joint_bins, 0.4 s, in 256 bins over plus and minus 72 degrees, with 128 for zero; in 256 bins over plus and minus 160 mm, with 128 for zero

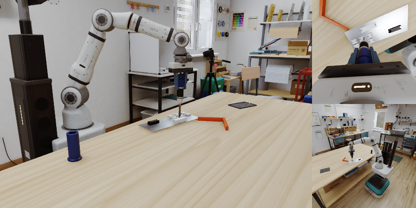R joints 54 20 90 0 70 63, 371 -435 928, 0 0 -100, -89 46 0, 32. Torso joints 306. Base. Camera -601 -1089 1147, 74 62 -25, 64 -77 0

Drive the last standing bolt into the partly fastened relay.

129 126 129 129 127 127 0 128 128 128 128
